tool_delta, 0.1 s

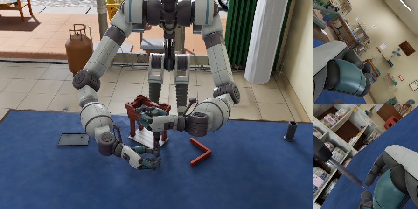R 17 966 1045, 97 15 18, 18 2 -98, 5, tips 24 40 133, 26 76 135, 8 54 92. L -77 750 1082, -82 -4 57, 57 7 82, 0, tips 47 -80 126, 30 -52 80, 8 -50 80. Base. Camera 1803, 0 55 83, 100 0 0

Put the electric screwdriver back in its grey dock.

R503500503500500500499t500500500i500500500m500500500 L501500500500499500500t499498498i501501500m500500499 B500500500
